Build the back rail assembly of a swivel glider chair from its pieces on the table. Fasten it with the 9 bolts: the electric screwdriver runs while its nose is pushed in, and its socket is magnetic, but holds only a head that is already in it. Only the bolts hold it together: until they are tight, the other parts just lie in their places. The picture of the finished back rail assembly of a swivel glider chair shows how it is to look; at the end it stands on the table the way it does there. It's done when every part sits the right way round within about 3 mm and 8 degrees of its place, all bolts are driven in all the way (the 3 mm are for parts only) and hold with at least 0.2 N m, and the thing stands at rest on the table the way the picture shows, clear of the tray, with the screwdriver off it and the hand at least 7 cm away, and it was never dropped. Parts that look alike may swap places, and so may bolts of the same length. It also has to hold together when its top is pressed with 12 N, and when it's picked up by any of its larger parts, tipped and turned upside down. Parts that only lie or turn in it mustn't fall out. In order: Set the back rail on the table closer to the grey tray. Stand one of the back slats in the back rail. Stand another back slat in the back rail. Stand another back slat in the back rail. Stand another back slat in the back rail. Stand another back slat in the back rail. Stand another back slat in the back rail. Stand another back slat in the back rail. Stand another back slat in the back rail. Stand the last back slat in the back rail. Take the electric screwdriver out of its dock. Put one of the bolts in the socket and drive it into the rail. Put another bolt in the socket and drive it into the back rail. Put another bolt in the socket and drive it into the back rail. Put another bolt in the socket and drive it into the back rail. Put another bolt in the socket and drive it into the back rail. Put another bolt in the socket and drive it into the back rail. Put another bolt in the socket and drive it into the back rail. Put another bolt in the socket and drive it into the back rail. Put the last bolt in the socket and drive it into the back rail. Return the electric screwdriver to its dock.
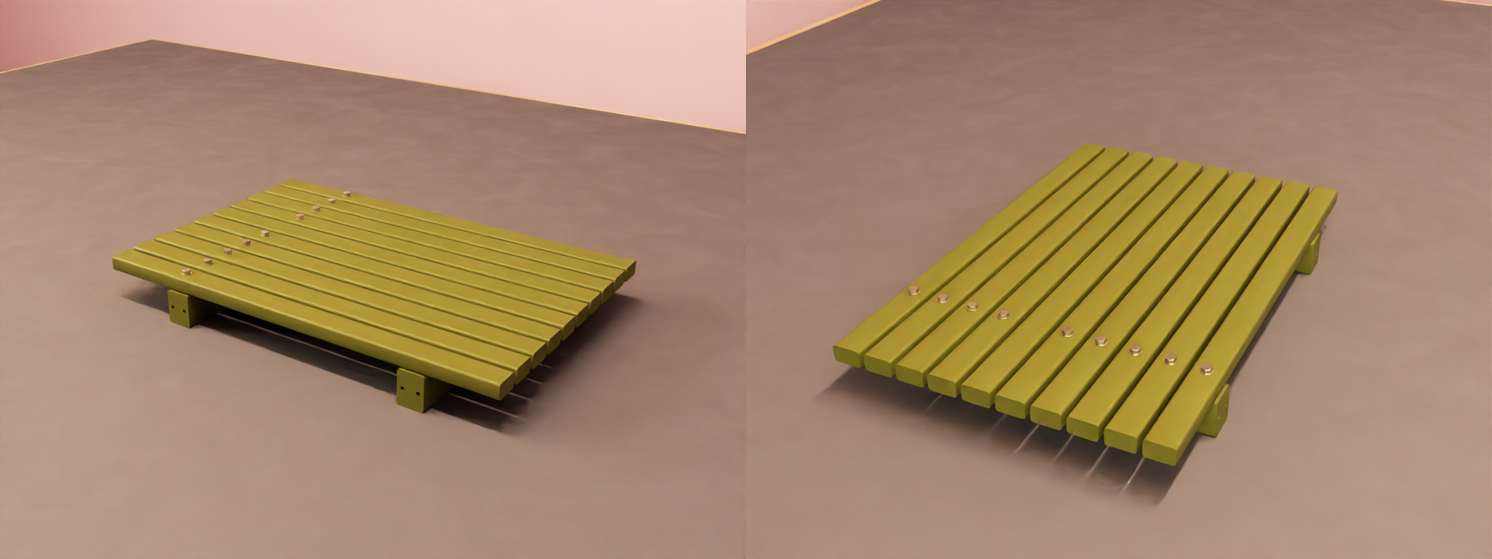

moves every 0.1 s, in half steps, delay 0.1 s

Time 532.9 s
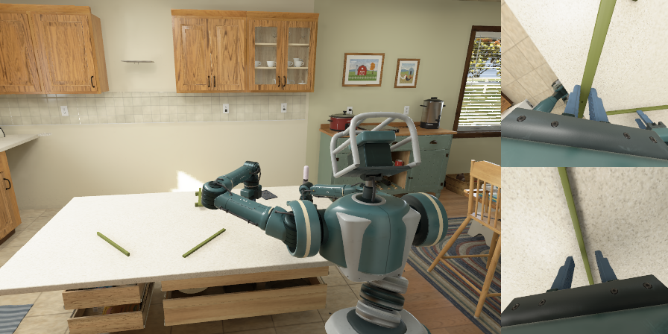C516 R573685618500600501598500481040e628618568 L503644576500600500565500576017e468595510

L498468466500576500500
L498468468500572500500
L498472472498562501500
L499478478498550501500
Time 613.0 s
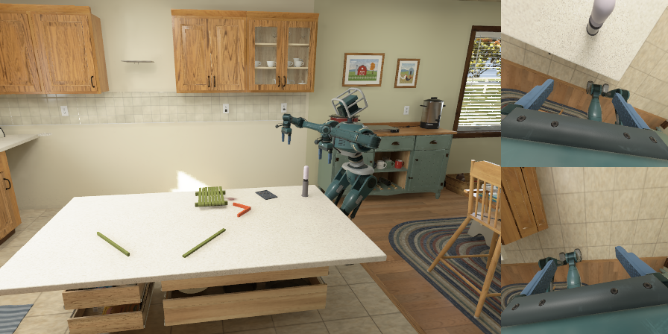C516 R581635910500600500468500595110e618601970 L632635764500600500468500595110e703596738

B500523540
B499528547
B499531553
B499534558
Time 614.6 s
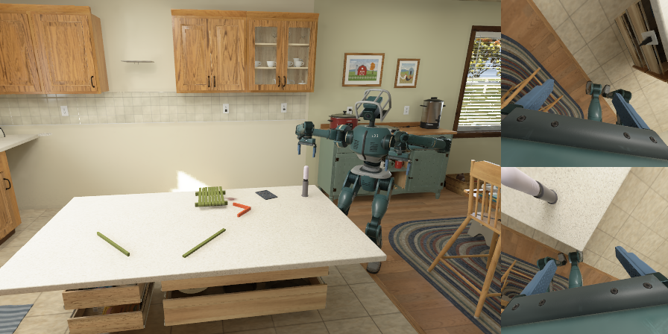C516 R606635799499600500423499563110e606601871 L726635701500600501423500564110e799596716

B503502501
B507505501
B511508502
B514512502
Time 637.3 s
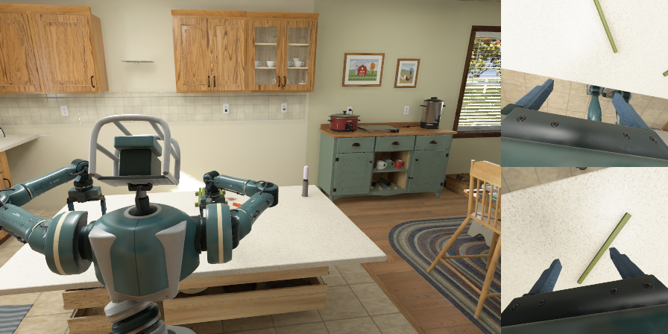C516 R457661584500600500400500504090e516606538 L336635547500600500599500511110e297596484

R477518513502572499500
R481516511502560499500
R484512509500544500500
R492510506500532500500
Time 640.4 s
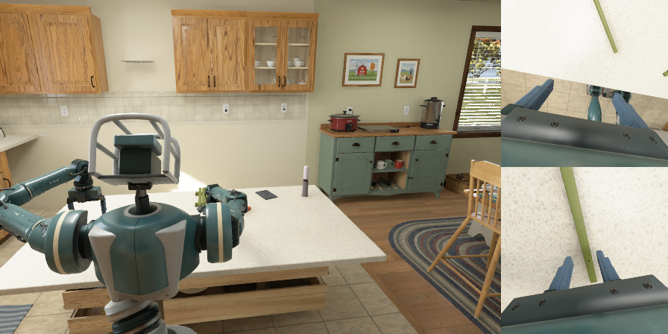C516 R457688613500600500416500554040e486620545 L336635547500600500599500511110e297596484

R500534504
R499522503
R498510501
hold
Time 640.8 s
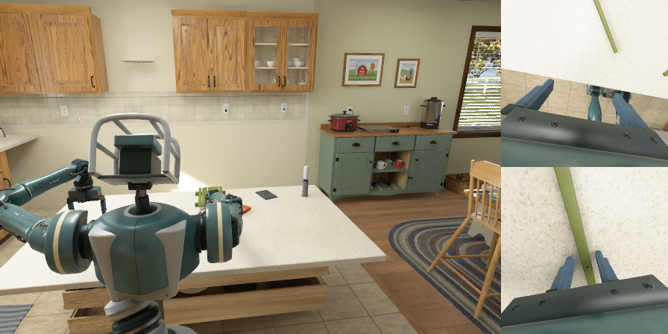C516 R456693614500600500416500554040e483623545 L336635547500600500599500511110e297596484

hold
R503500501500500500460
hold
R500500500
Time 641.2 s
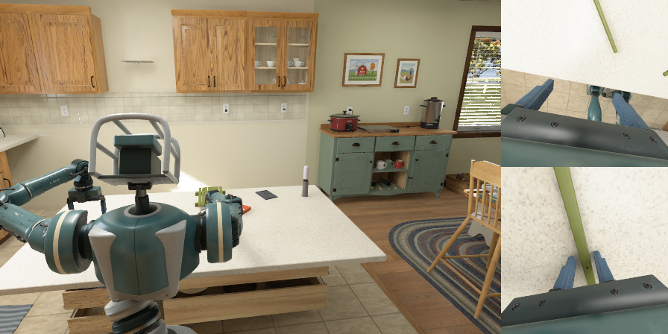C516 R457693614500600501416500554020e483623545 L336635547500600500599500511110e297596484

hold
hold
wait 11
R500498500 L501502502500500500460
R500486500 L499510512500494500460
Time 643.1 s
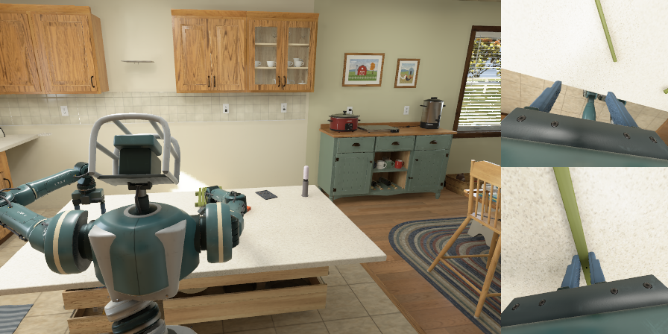C516 R458684612500600501408500540017e491618545 L335643556501600499597500526074e300597491

R523452469498430501500 L496570583501464502466
R523460468498424501500 L495572586501462502500
R522462466498424501500 L495572586503462501500
R524464465498424501500 L495572586503462501500
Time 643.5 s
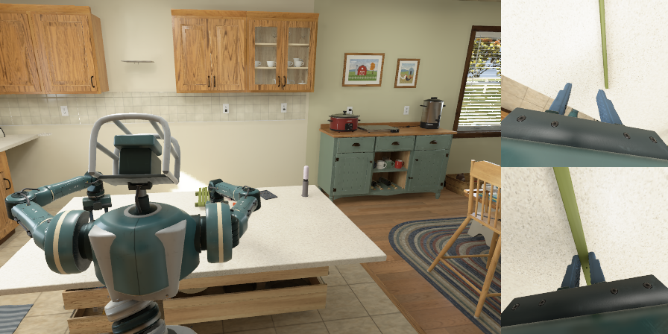C516 R462675606500600501401500487017e504613543 L334658574500600499586501551040e308602504

R524464467497424499500 L496572588500462500500
R523466468500424500500 L495574586500464500500
R522466466500422500500 L495576579503468501500
R524466467498424501500 L495572553503478501500
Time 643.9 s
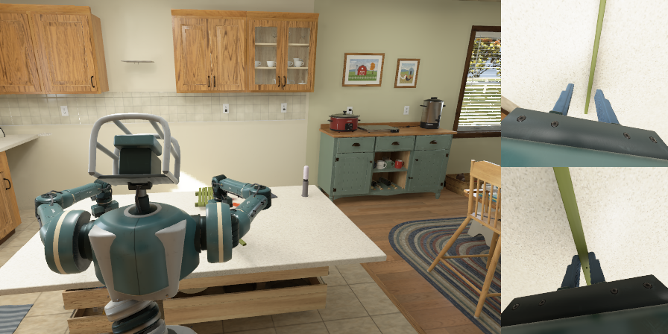C516 R467667598500600501423501436017e514609539 L333674592500600498570501571040e323611518

R523466469497424499500 L497566528503488501500
R523468469499424498500 L499552512503494501500
R523468468500424500500 L500534504
R524466465498422501500e536482477 L498516501
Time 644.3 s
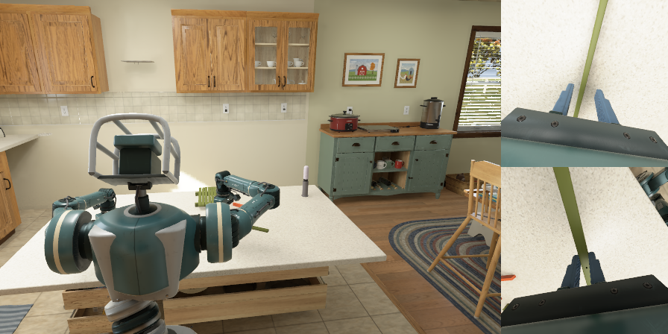C516 R472660592500600501470501405017e522607535 L333685595500600499566501575040e329617522

R523466463498422501500
R522464466499422498500 L500500500
R524466467499424498500
R524466467500424500500
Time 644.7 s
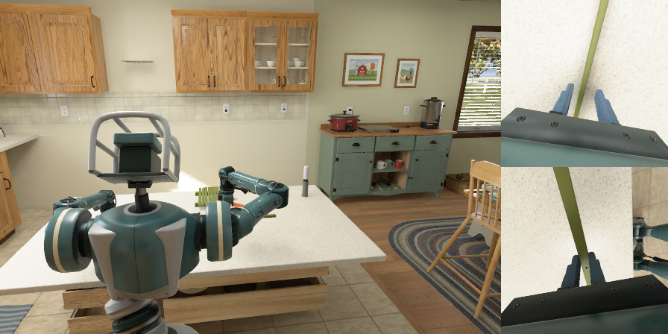C516 R477653584500600500526500403017e529604530 L332686595500600500566500575040e329616522

R526466466500422500500
R525466464500422500500
R522464466497424499500
R521466464499424498500
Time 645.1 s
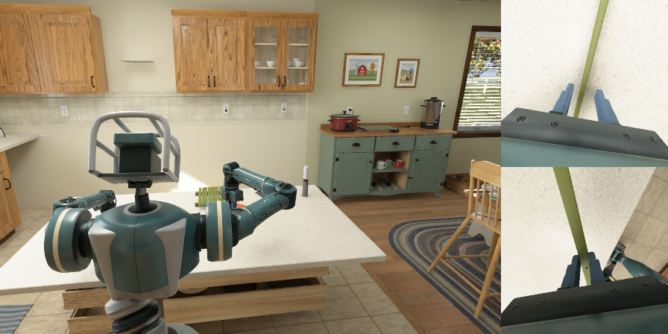C516 R482646577500600500574500433017e535602524 L332686595500600500566500575040e329616522

R522468466500424500500
R522468466500424500500
R523468468499428498500
R519474474499438498500
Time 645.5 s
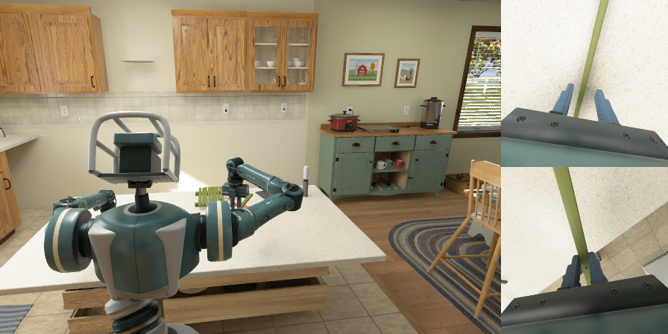C516 R487638569501600500599499487017e540601519 L332686595500600500566500575040e329616522

R514480478500448500500
R511484486500462500500
R509488491500476500500
hold
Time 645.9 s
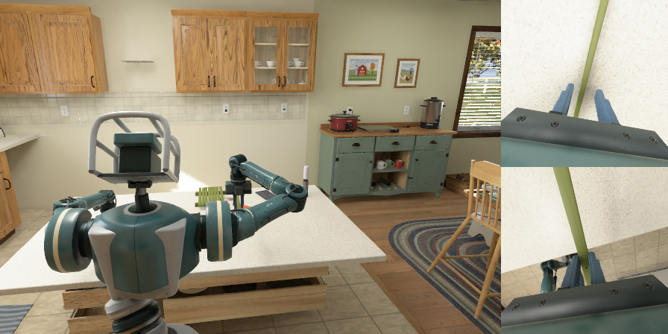C516 R489635566500600500599500511017e542601516 L332686595500600500566500575040e329616522

R502498499500496500500
R500500500
hold
hold
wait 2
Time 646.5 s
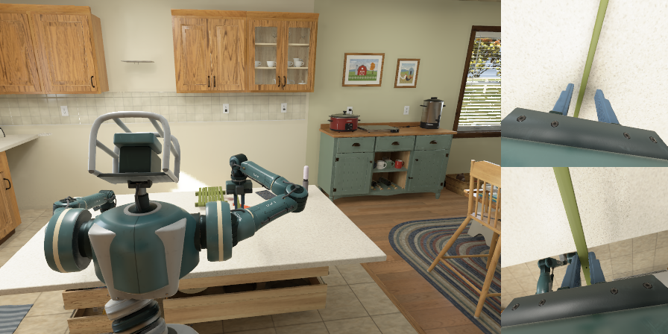C516 R490635566500600500599500513017e542601516 L332686595500600500566500575040e329616522

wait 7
L500502500
L500512500
L501522497
L499528494
L497528493
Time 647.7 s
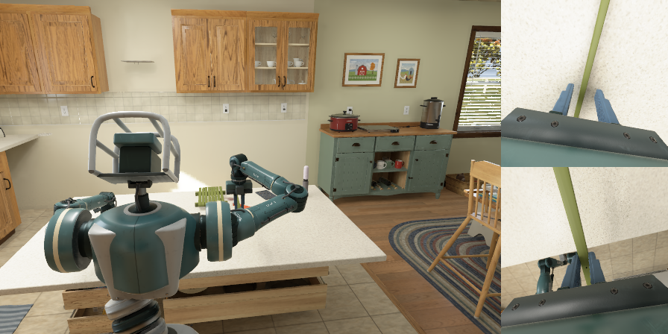C516 R490635566500600500599500513017e542601516 L332690594500600500566500575040e329618522

L498524496
L500518500
hold
hold
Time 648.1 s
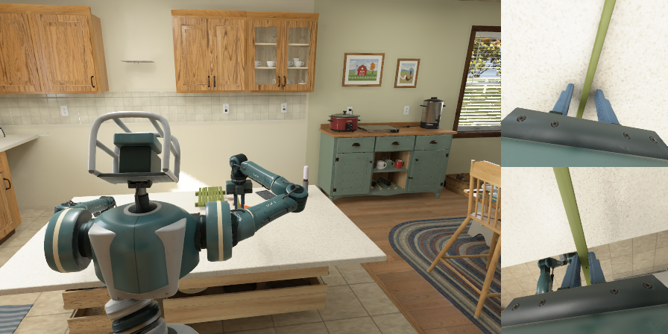C516 R490635566500600500599500513017e542601516 L332693594500600500566500575040e330620521

L502500499500500500460
hold
L500500500
hold
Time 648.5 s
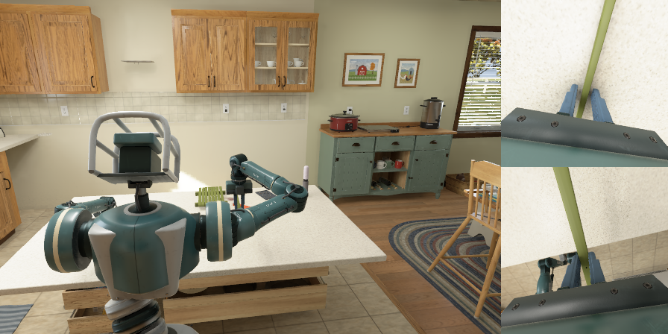C516 R490635566500600500599500513017e542601516 L332693594500600500566500575013e330620521

hold
hold
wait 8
L500498500
L500486500
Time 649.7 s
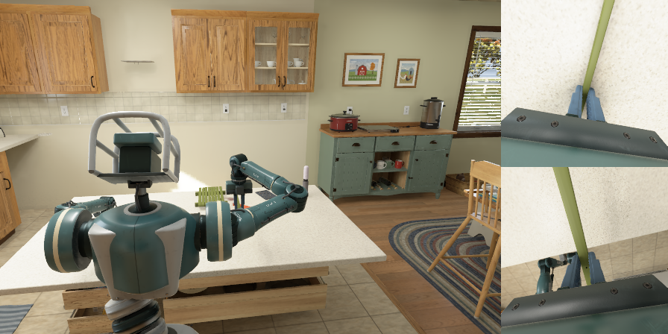C516 R490635566500600500599500513017e542601516 L332693594500600499566501575010e330620521

L499470498
L499446489500504500500
L500428476500512500500
L503420454500520500500
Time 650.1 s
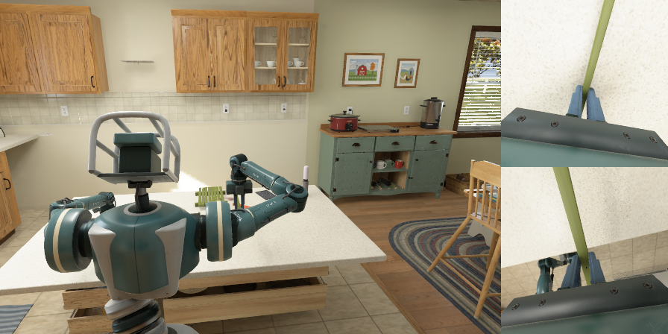C516 R490635566500600500599500513017e542601516 L332683592499600500569500573010e324614519

L506424436499526498500
L506426427497530499500
L508426426497532499500
L508424426498532501500
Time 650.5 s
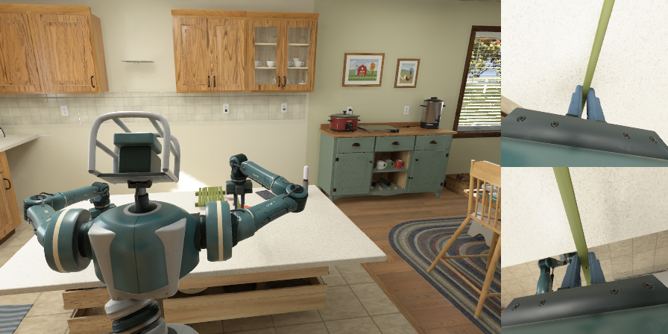C516 R490635566500600500599500513017e542601516 L334667577500600500582500557010e310606507

L503424426498532501500
L501424425499532498500
L503424426499532498500
L504426428497532499500
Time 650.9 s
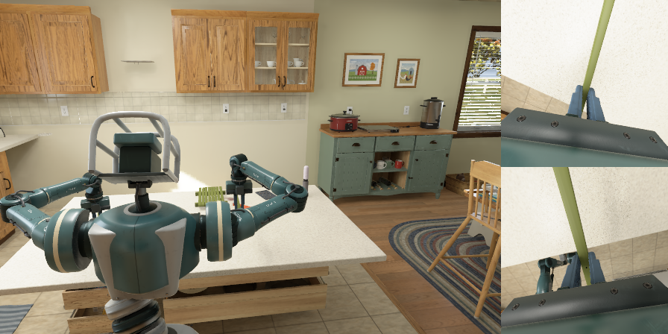C516 R489635566500600500599500513017e542601516 L334651562500600500593500537010e301600495

L505428429498532501500
L503438439498528501500e483478462
L503450453497522499500
L501464469497516499500
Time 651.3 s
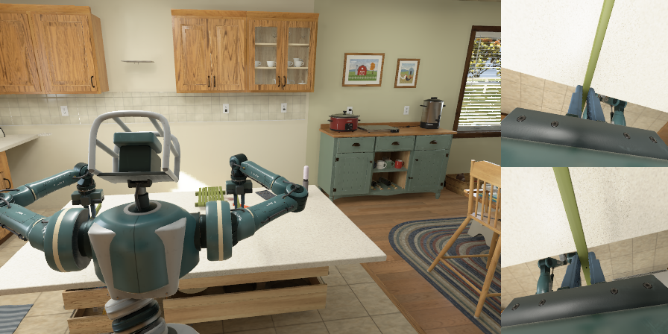C516 R490635566500600500599500513017e542600516 L335638549500600500599500517010e297596486

L502478479500510500500
L501488488500504500500
hold
hold
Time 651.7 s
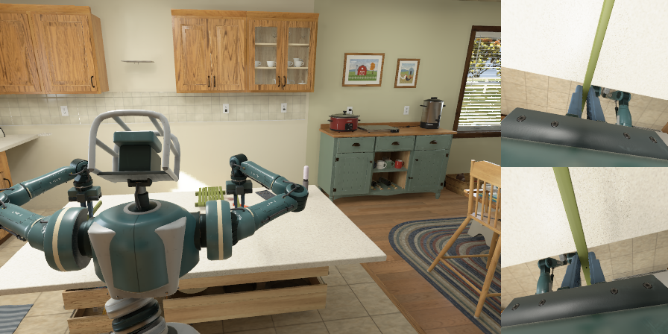C516 R490635566500600500599500513017e542600516 L335635546500600500599500513010e296596484

hold
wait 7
B499499503
B497495509
B493491518
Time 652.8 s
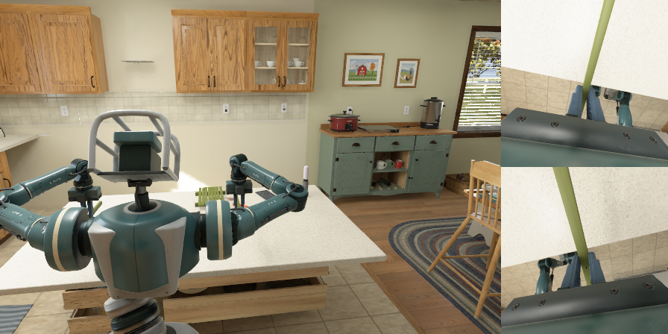C516 R489635566501600500599499514017e542600517 L335635545500600499599500514010e297596483

B489486528
B486481537
B484477545
B481473553
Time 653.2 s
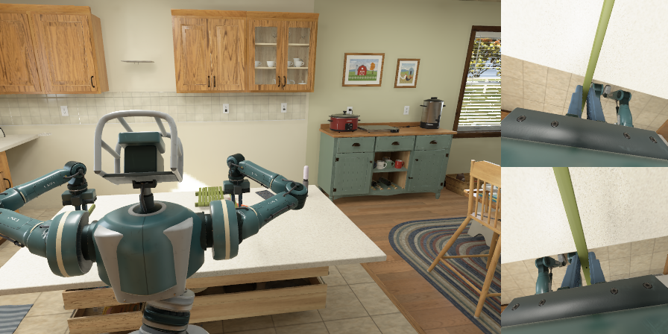C516 R485635568501600500598499522017e543600524 L334635533500600499598500522010e302596465

B479470559
B477466565
B476464569
B475462573
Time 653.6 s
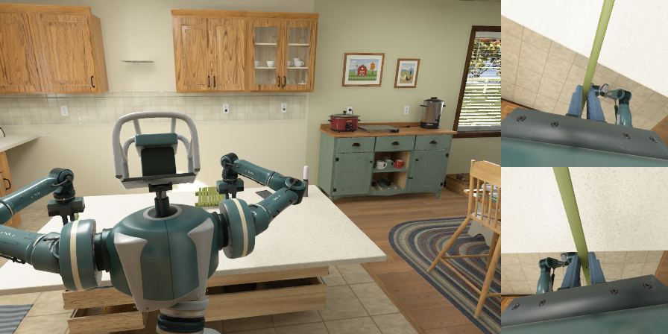C516 R477635570500600500591500542017e542600538 L336635505500600500591500542010e317596434

B474460576
B473460578
B473459579
B474460578
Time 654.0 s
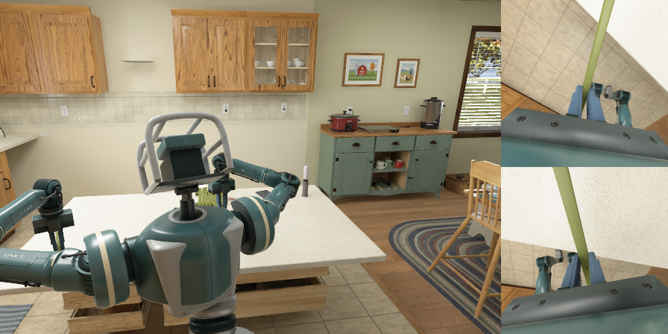C516 R468635570500600500581500559017e537600554 L343635478500600500581500559010e342596401

B474461575
B475463572
B476465568
B478467564
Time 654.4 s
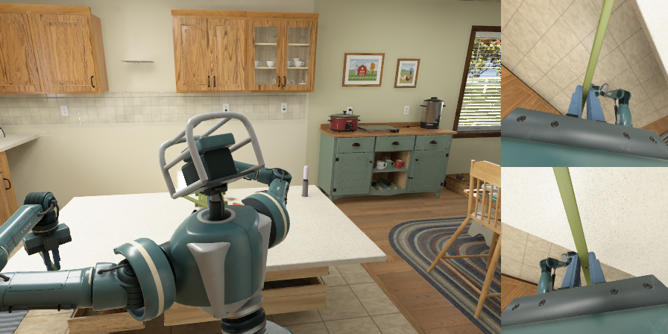C516 R459635568500600500566500575017e530600567 L356635451500600500566500575010e372596377

B480471557
B483475550
B485478542
B488483534
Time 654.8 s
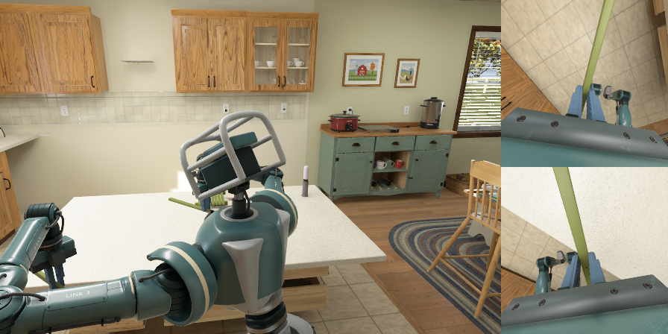C516 R452635566500600500553500585017e523600576 L370635434500600500553500585010e395596363

B490488525
B494493515
B497496506
B498498501
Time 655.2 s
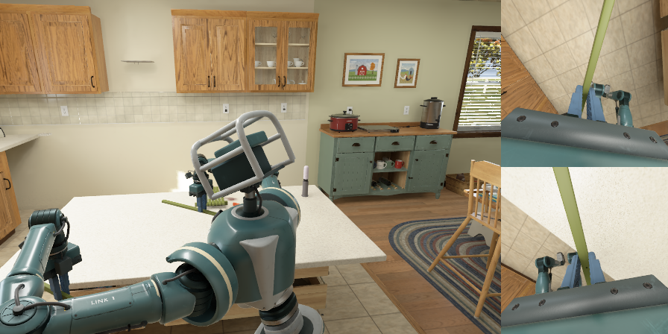C516 R449635564500600500547500588017e521600578 L377635427500600500547500588010e404596360

B495496500
B490493501
B485490501
B480487501
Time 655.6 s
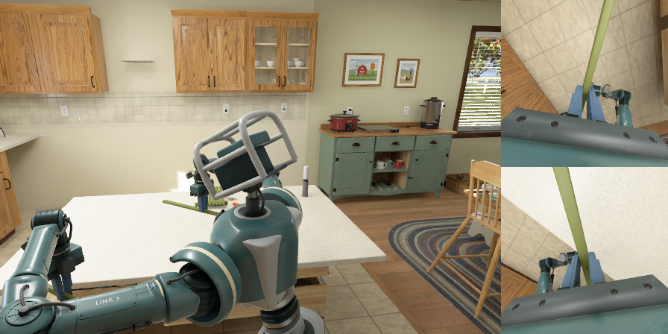C516 R452635565500600500547499588017e525600579 L380635428500600500547500588010e409596360

B476484501
B473481502
B469478502
B466476502
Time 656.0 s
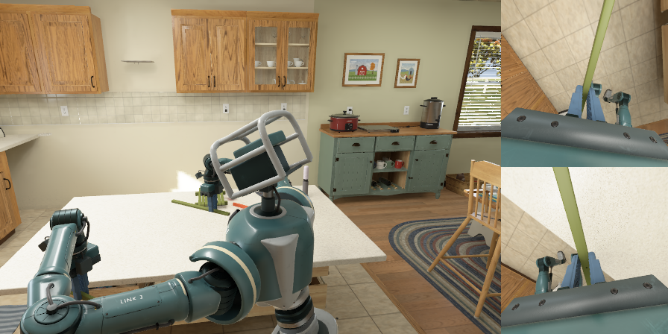C516 R465635566500600500547500588017e538600581 L392635428500600500547500588010e423596361

B462473502
B459471502
B456469502
B453468502
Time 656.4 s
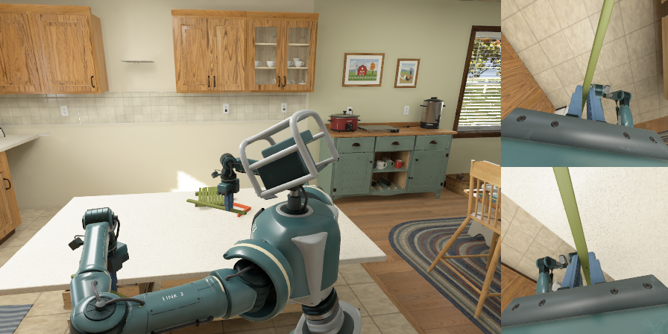C516 R484635568500600500546500589017e558600583 L413635430500600500546500589010e444596363

B451466503
B449464503
B446462503
B444462503
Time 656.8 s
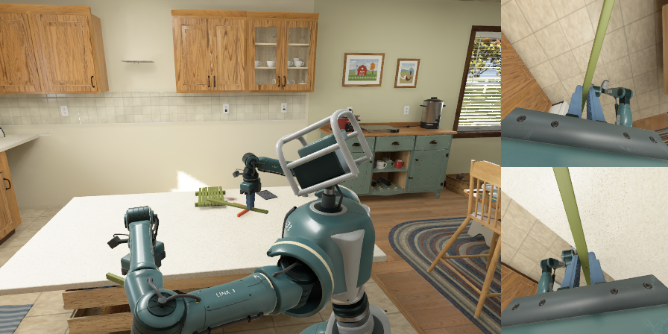C516 R509635571500600500546500589017e583600587 L438635432500600500545500589010e471596366

B443461503
B443460503
B442459503
B442459503
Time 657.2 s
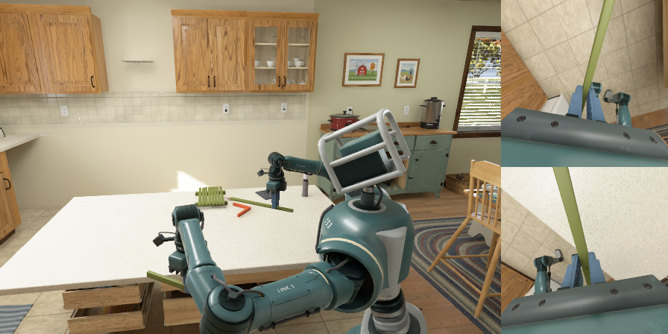C516 R537635574500600500545500589017e611600591 L468635435500600500545500590010e501596369

B441459503
B442459503
B442460503
B443461503
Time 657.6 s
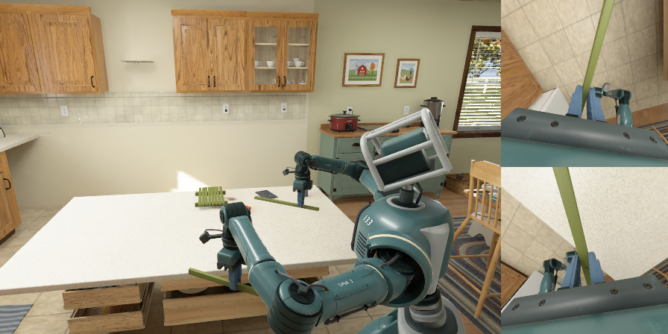C516 R566635578500600500544500590017e640600595 L498635438500600500544500590010e532596372

B445462503
B446462503
B448463502
B450465502
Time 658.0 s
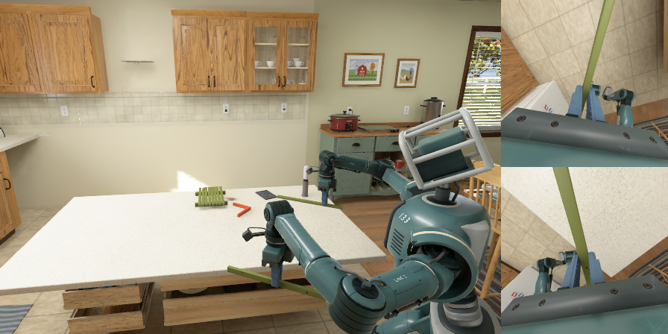C516 R593635582500600500543500590017e667600600 L526635442500600500543500590010e560596376

B453467502
B455469503
B458471502
B462474502
